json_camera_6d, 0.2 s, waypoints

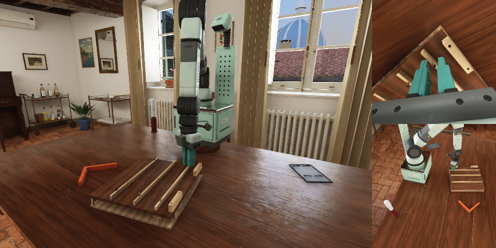R 11 149 786, 0 97 25, 63 19 -76, 17. Camera 406, -1 -97 -24
{"arm": {"position": [0.011, 0.149, 0.786], "rotation": [0.779, -0.159, 0.606, 0.626, 0.191, -0.756], "gripper": 0.017}}

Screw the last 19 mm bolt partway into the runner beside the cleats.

{"arm": {"position": [0.011, 0.149, 0.786], "rotation": [0.426, -0.224, 0.877, 0.905, 0.103, -0.413], "gripper": 0.017}}
